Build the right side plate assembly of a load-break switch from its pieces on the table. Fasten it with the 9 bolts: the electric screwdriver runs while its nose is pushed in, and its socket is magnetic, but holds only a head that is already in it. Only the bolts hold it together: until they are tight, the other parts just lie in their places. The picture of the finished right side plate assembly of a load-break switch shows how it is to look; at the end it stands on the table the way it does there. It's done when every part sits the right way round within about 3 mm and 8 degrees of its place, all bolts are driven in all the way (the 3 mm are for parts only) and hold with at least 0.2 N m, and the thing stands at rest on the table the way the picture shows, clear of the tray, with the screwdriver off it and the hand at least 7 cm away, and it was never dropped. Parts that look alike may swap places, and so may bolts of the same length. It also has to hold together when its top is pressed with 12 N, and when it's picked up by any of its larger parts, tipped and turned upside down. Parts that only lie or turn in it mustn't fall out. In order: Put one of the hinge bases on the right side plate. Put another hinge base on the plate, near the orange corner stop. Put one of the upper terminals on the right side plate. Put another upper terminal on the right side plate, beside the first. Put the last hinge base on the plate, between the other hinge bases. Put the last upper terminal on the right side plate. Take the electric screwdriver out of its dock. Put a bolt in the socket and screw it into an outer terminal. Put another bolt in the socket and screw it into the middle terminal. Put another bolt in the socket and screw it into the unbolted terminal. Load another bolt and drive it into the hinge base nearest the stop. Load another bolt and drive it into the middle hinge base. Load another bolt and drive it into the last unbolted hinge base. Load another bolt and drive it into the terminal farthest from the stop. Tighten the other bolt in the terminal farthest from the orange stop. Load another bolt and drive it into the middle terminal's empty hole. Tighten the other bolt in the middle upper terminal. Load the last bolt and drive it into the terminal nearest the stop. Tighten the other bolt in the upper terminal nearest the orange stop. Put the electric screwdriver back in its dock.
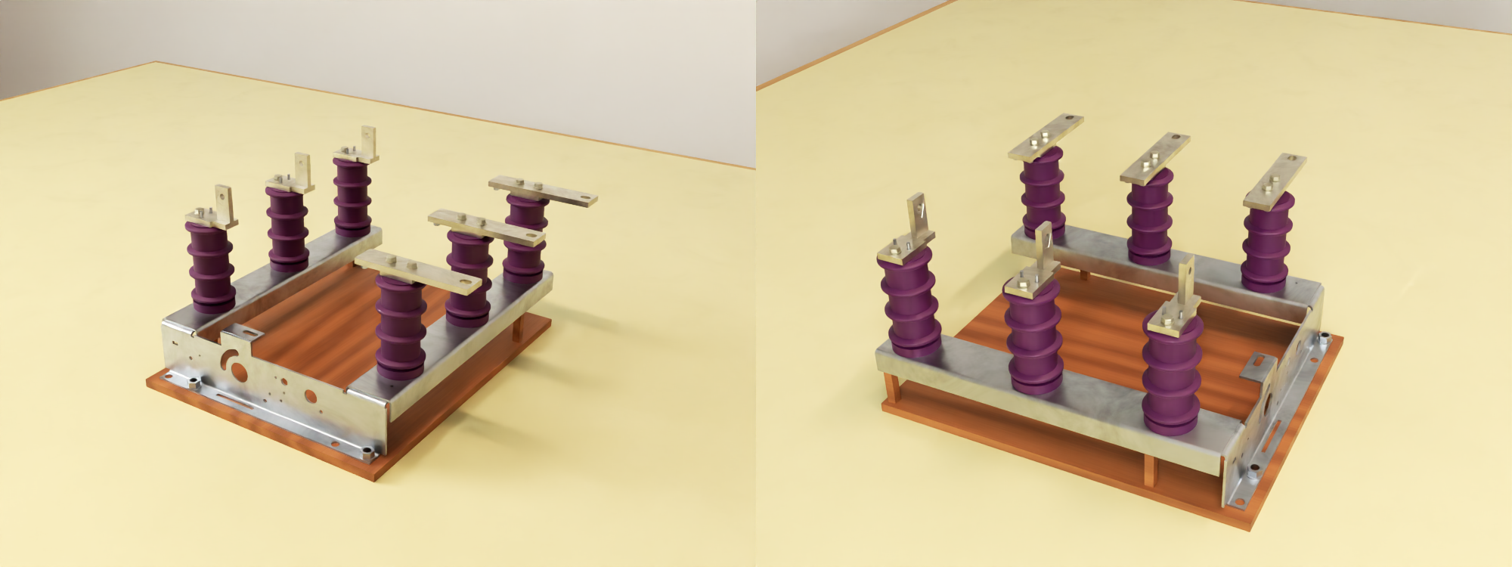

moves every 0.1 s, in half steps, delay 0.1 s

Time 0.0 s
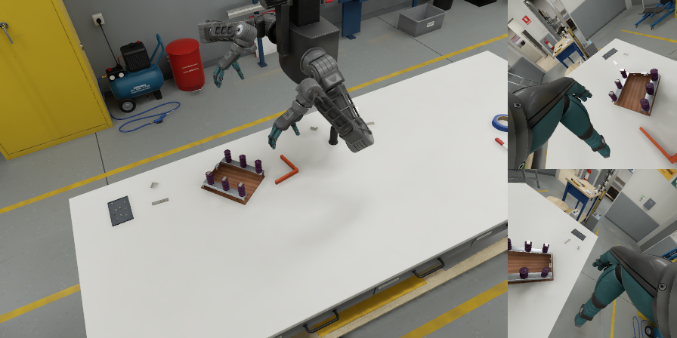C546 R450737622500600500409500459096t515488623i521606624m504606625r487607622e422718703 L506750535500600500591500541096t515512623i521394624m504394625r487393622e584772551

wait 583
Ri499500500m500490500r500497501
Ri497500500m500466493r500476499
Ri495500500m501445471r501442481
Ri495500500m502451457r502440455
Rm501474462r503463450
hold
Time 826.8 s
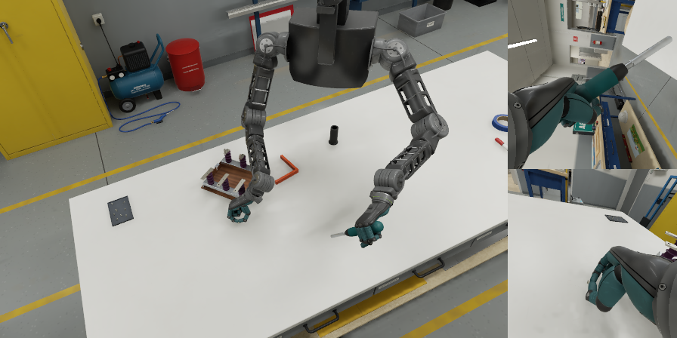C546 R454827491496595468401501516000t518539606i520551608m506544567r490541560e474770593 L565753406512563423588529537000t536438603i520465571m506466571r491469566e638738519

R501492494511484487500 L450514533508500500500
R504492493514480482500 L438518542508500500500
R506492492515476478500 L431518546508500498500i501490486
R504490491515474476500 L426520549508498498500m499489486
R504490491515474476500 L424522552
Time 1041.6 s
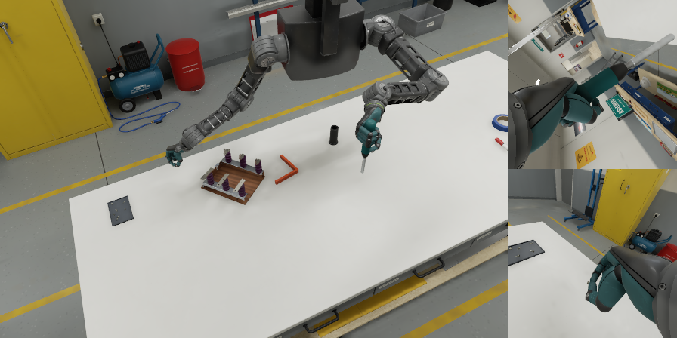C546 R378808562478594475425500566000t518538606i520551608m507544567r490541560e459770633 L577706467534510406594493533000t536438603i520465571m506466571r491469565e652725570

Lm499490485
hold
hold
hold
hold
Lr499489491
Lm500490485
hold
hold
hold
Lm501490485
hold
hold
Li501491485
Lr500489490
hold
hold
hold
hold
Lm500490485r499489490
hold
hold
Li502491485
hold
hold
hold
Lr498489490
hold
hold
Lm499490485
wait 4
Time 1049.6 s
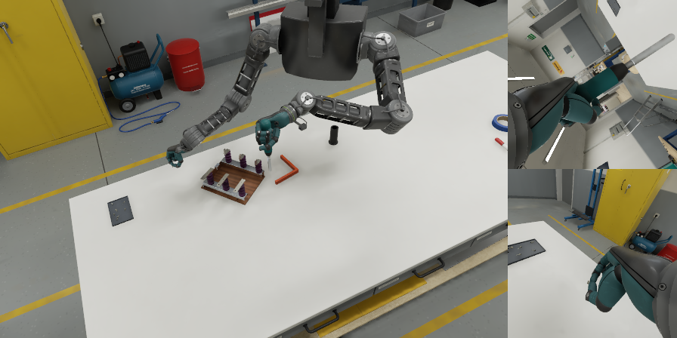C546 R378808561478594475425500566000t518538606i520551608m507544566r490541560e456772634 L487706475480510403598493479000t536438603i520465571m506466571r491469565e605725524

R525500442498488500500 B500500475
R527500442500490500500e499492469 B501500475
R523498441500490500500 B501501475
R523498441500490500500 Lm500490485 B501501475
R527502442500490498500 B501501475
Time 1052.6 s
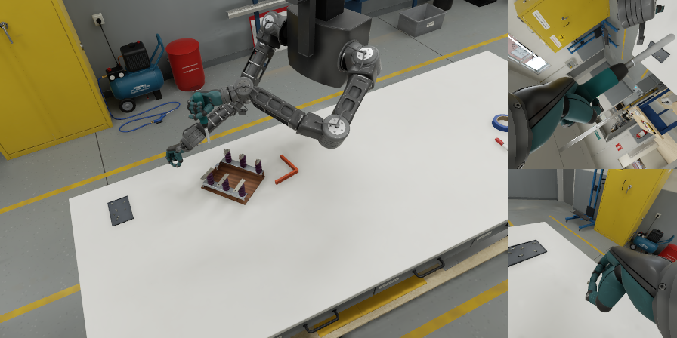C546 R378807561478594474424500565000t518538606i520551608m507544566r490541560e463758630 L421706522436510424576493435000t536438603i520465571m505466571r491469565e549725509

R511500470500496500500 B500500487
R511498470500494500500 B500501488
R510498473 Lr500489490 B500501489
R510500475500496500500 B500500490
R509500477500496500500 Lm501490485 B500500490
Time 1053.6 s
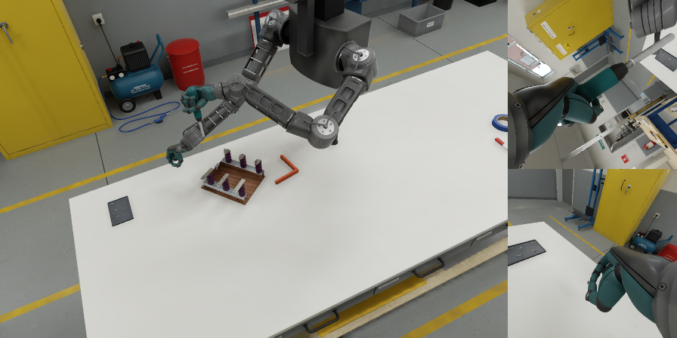C546 R379807561478594475425500566000t518538606i520551608m507544566r490541560e465752628 L414706532430510429571493430000t536438603i520465571m506466571r491469565e539725510

R502500491500498500500 B500500495
R504500491 Lm500490485 B500500496
R504500491 B500500497
Lr498489490 B500500498
R501498496
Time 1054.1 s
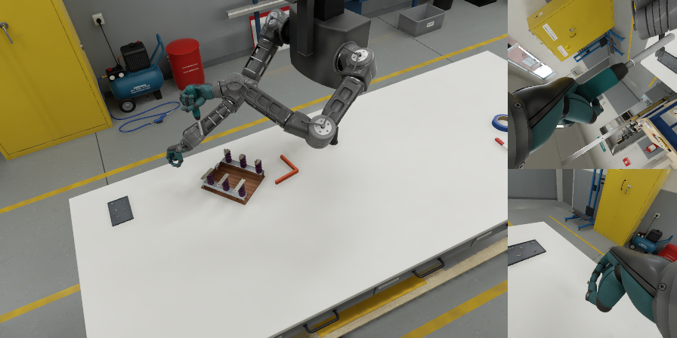C546 R379807561478594475425500566000t518538606i520551608m507544566r490541560e465751628 L412706535429510430569493428000t536438603i520465571m506466571r491469565e537725510

hold
R500500498500498500500
hold
hold
R500500500
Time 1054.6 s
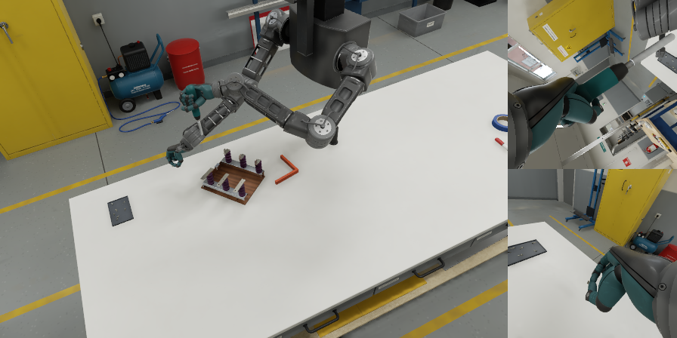C546 R379807561478594474424500565000t518538606i520551608m507544566r490541560e465751628 L412706535429510430569493428000t536438603i520465571m506466571r491469565e537725510

Lm499490485
hold
hold
Lr499489491
hold
Lm500490485
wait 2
Ri500497498 Lr500489490
hold
Lm501490485
hold
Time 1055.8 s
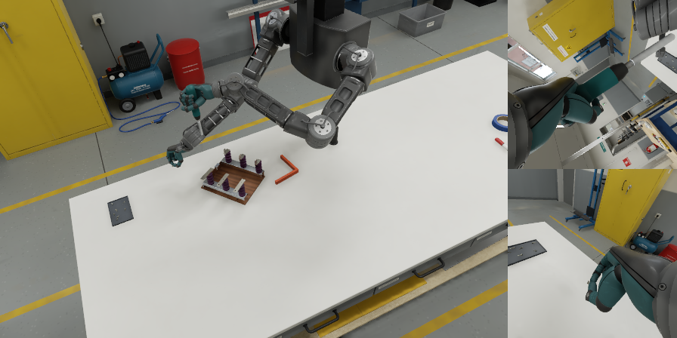C546 R379807561478594474424500565000t518538606i519551608m507544566r490541560e465751628 L412706535429510430569493428000t536438603i520465571m505466571r491469565e537725510

hold
hold
hold
hold
Lm500490485r499489491
hold
hold
Lr498489490
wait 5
Lm499490485
hold
hold
hold
hold
Lm500490485
Lr499489491
hold
hold
Li501492484
Lm501490485r500489490
hold
hold
hold
hold
Li501491485
Lr499489491
Lm500490485
hold
hold
hold
Li502491485
Ri501496498 Lr498489490
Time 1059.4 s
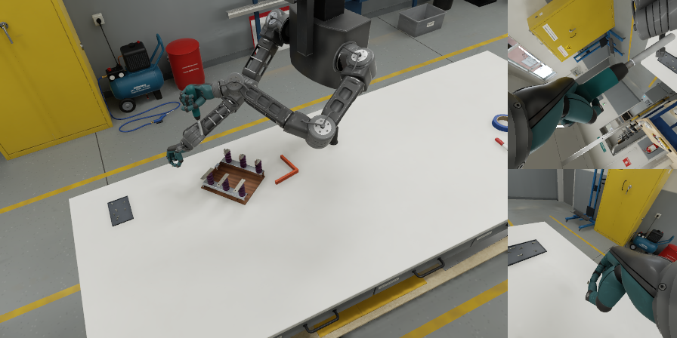C546 R379807561478594474424500565000t518538606i519551608m507544566r490541560e465751628 L412706535429510430569493428000t536438603i519465571m506466571r491469565e537725510

hold
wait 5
Lm499490485r499489491
hold
hold
hold
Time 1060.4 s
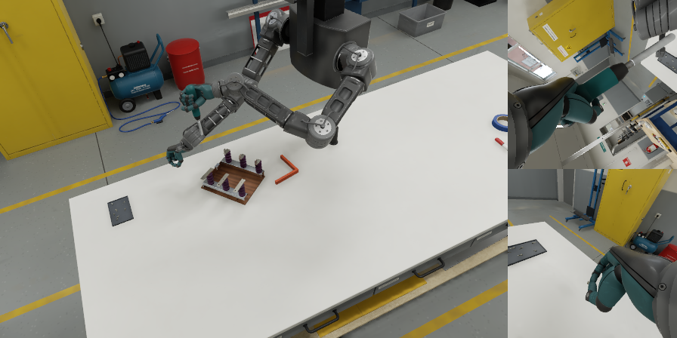C546 R379807561478594474424500565000t518538606i520551608m507544566r490541560e465751628 L412706535429510430569493428000t536438603i520465571m505466571r491469565e537725510

Lm500490485
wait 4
Lr500489490
R500500500498498500500 Lm501490485
R500498502496494501500
R501498504494490499500e497522530
R503498503492488500500 L500500500
R505498503490484500500 L498502499504498499500
R505500503487480499500e503530545 L497508497508496500500r499489491
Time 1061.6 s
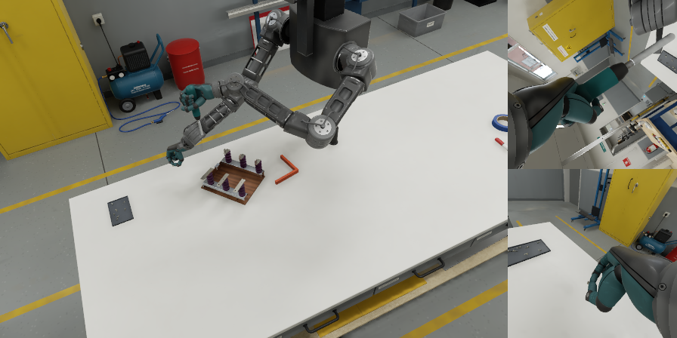C546 R379807561479593469420502560000t518538606i520551608m507544566r490541560e465755633 L412706535429510430569493428000t536438603i520465571m506466571r491469565e537725510

R505498505485480499500e494526553 L497516495515494502500
R503496505486480501500e489520554 L492524492519492503500m500490485
R505498503485480499500e488516552 L490534486526488504500
R505500503485480499500 L487542482530486505500
R503498505487480499500 L487546482532484504500r498489491
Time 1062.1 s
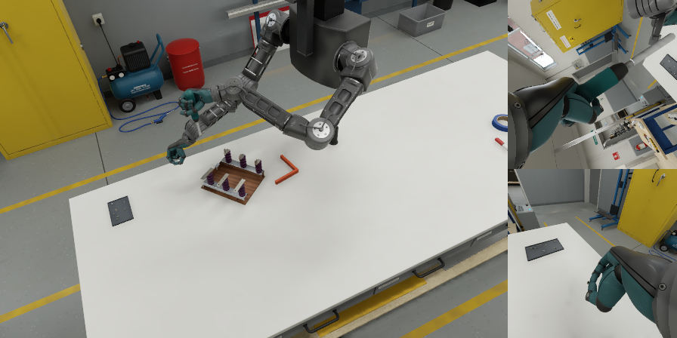C546 R381806562487588455411509544000t518538606i520550608m507544566r490541560e464761646 L411712533433518428574505433000t536438603i520465571m506466571r491469565e536731513

R505500505487480499500 L487548482532484504500
R503498503486482501500 L485552479532484506500
R503498503486482501500 L482558478532486506500
R503500503487480499500 L482564476530486505500
R505498503485480499500 L481570474530486505500m499490485r499489490
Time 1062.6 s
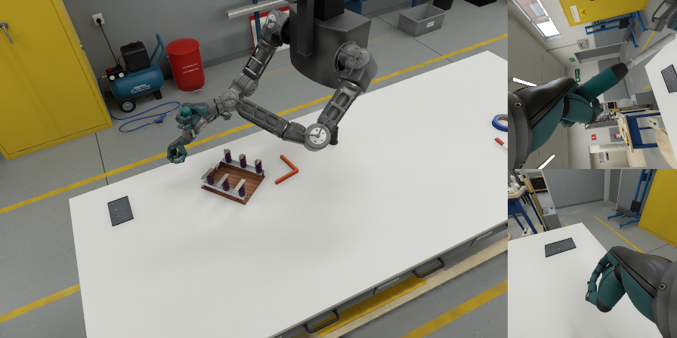C546 R382806562496582442404513526000t518538606i520550608m507544566r490541560e465765656 L407727527442537427582527449000t536438603i520465571m506466571r491469565e535742522

R503498503485480499500 L481576472528486505500
R503500505487480499500 L480580470526488506500
R503498503487480499500 L478582468522490505500
R505498503485480499500 L480580468517492502500i502491486
R505500503486480501500 L483574473513494501500m500490485
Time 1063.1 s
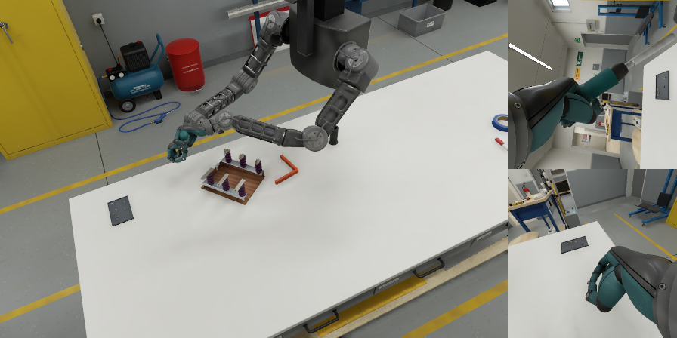C546 R384805563508574433401516506000t518538606i520550608m507544566r490541560e463766664 L401749519449552432585542468000t536438603i520465571m505466571r491469565e535751532

R503500503488482501500 L486562479509496502500
R502498501487482499500 L490544486
R502498501485480499500e479486524 L493526489504500499500
R504498501485480499500 L495510495m501490485
R503498503487480499500
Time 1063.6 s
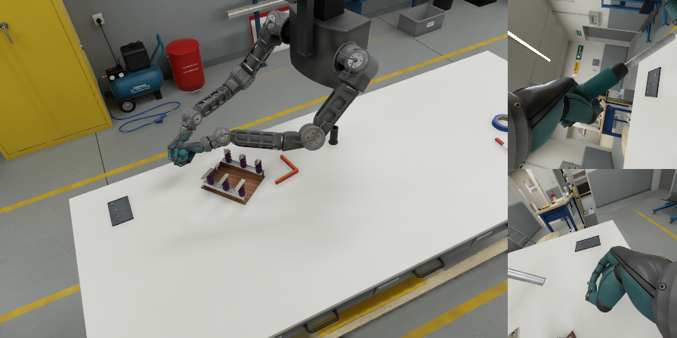C546 R386805563520565427402515486000t518538606i520550608m507544566r490541560e460764671 L398765514450556434586544473000t536438603i520465571m505466571r491469565e533753537

R503500503487480499500 L500498500
R502500501485480499500
R504498501485480499500 Lr500489491
R504498501488482501500
R504500501490484500500 Li501491485
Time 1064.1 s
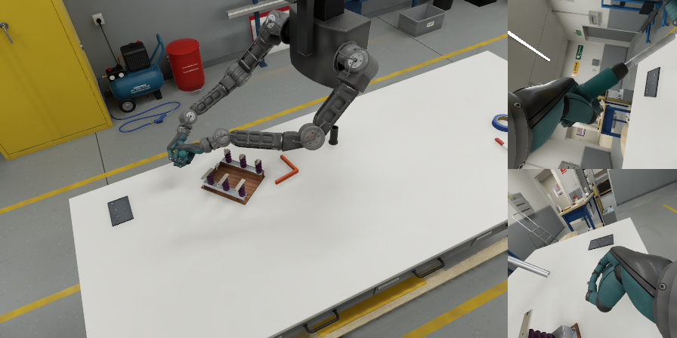C546 R387804564534555424407512466000t518538606i520550608m507544566r490541560e456761672 L398765514450556434586544473000t536438603i520465571m506466571r491469565e533753537

R502500500490486500500
R500498500492490500500 Lm500490485
R502496500496492499500
R502498500498496500500 Lr499489490
hold
